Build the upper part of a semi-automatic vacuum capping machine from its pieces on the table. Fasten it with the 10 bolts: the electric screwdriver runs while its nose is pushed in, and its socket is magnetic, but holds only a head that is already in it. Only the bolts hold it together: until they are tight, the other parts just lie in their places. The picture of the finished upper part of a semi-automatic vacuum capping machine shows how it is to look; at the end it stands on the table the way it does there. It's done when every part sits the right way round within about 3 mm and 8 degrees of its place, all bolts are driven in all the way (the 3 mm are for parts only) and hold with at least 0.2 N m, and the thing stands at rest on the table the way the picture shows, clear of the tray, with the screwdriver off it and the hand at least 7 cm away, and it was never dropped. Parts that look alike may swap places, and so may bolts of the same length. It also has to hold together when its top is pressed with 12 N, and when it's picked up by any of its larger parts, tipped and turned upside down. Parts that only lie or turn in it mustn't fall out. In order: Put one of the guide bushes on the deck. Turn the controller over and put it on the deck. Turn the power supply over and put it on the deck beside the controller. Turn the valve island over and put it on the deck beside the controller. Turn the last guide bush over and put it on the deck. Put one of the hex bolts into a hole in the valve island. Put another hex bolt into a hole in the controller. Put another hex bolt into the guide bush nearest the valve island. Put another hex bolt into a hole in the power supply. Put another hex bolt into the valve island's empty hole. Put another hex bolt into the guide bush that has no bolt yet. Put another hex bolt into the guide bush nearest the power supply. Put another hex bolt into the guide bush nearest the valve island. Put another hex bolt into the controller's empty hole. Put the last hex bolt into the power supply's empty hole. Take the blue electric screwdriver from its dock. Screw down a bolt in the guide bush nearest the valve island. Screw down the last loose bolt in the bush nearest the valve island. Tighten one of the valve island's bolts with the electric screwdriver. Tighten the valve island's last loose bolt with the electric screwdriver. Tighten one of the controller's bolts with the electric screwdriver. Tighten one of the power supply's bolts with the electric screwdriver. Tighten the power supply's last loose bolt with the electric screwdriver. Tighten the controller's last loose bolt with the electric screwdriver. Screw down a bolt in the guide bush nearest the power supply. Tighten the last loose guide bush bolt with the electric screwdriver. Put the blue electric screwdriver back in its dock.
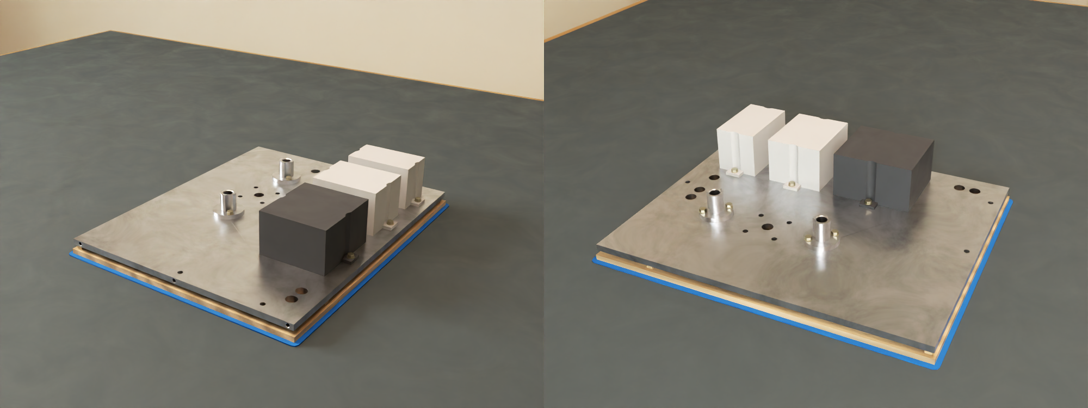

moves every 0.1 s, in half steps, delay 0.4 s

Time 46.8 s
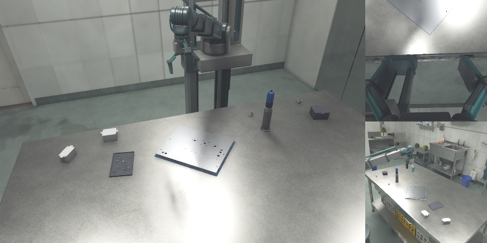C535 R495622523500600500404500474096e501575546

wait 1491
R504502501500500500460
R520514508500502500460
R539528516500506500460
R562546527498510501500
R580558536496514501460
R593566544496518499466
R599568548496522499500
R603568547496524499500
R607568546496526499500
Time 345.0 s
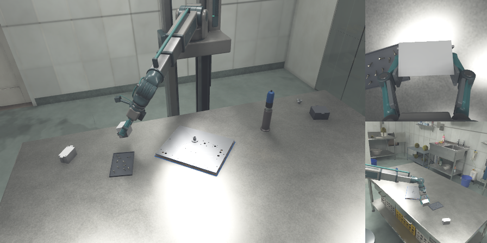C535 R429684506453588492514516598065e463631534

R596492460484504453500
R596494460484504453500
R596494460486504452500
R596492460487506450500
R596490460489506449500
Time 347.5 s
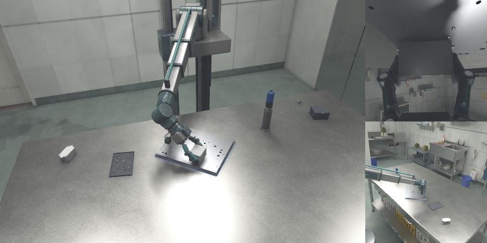C535 R507696475564570468545500590065e476649516

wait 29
R499502503
R499504503502500499500
R499504504
hold
hold
hold
hold
hold
hold
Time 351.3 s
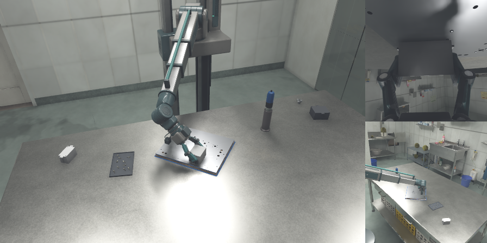C535 R507697475564570469545499590065e475650517

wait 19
R502498499500498500500
hold
hold
hold
hold
hold
hold
hold
hold
hold
hold
hold
hold
hold
R499500503
hold
hold
hold
hold
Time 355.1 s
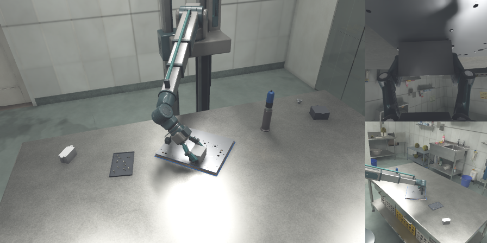C535 R507697475564570469544499590065e476650516

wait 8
R500504500
R500508500
R500508500
R500506500
hold
hold
hold
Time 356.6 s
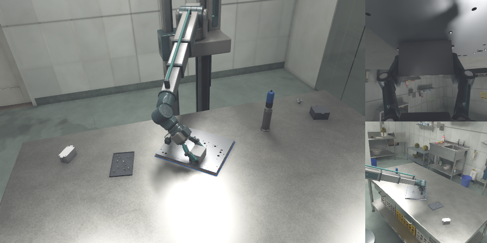C535 R507697475564570469544499590065e475650516

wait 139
R503504501500500500514
R503504501500500500512
hold
hold
R500500500
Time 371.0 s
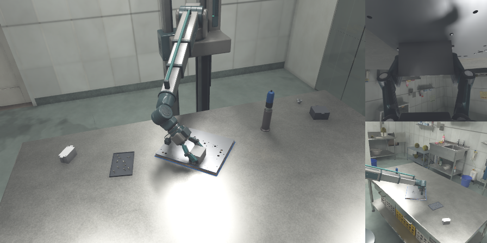C535 R506697475565570469544499590065e475651516

R494484502
R485460505500500500519
R468436511499500504500
R448422514497500510500
R422426514495500516500
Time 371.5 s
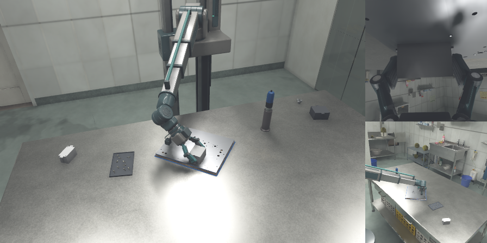C535 R507698475565570469544499590078e475651516

R398444510496502525500
R375464507498502530500
R367478506501502534500
R362488505504500537500
R362496503505498540500
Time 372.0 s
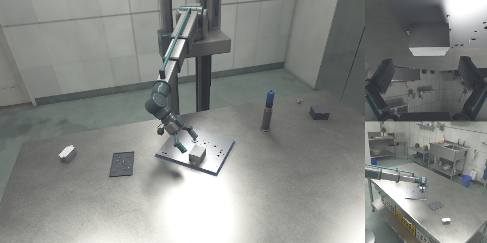C535 R495684478559574467544505590096e468637520

R361500501508498542500
R363504501509498544500
R362506499511498545500
R364506498514496546500
R362506499516496545500
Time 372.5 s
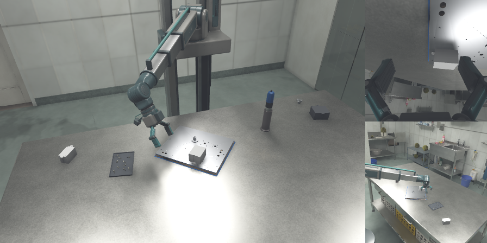C535 R467681479538587469541514590096e454628520

R362506499518496545500
R362506499519496544500
R362508499519496544500
R361510501521496543500
R362510503523496541500
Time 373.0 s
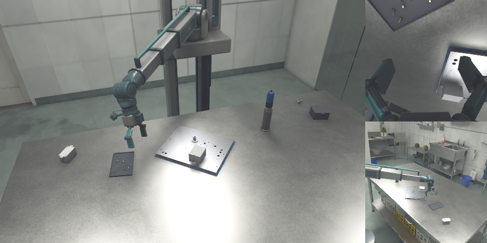C535 R438682479509597478534517592096e443624514

R362510503522496539500
R362508503524496538500
R362508505523498536500
R364506504522500533500
R372506502519500530500
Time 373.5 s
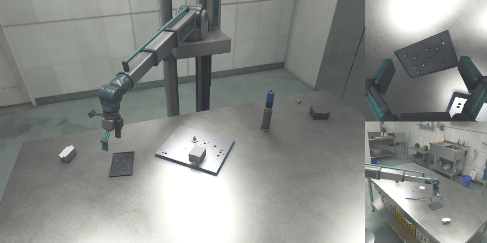C535 R410683479481598493527512596096e431625506

R384506500517500524500
R401506500513500521500
R420504500512502515500
R437502501508502512500
R453500499505502509500
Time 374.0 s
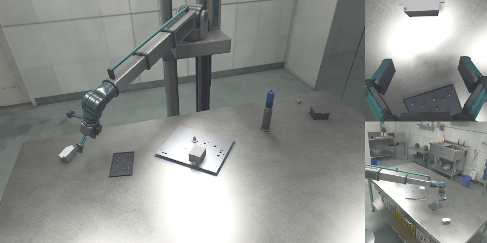C535 R383684480460591506524504597096e417630498

R470500500
hold
hold
hold
hold
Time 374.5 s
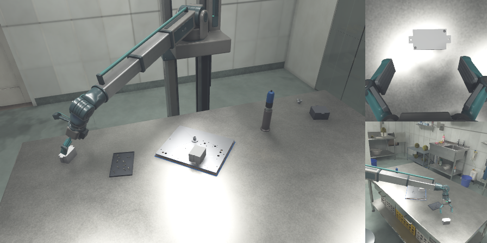C535 R370685480453587512525500597096e409632495

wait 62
R499502503502500506500
R498506505505502515500
R496514508508502525500
R495522510511504532500
R489534512510504535500
R486548513509502531500
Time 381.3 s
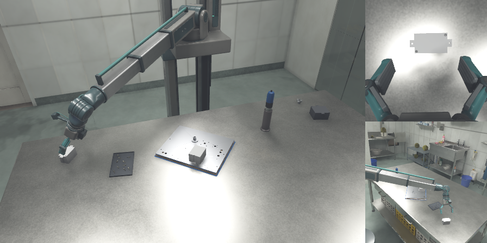C535 R369685480451586513525500597096e409633494

R481558513505502521500
R480564511
R481558507
R485546505
R491530503
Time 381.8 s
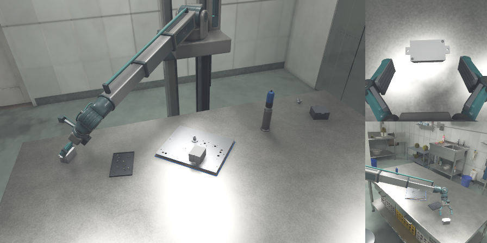C535 R367691482435573519528500596096e416647493

R494518502
hold
R498506501
R500502500500500500461
hold
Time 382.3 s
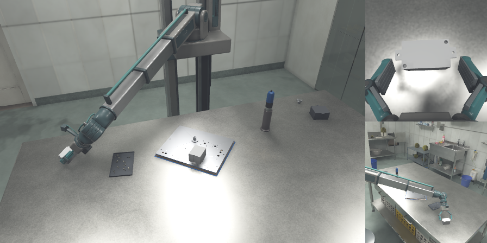C535 R364701483432571520528500596096e414656494

hold
R500500500
hold
hold
hold
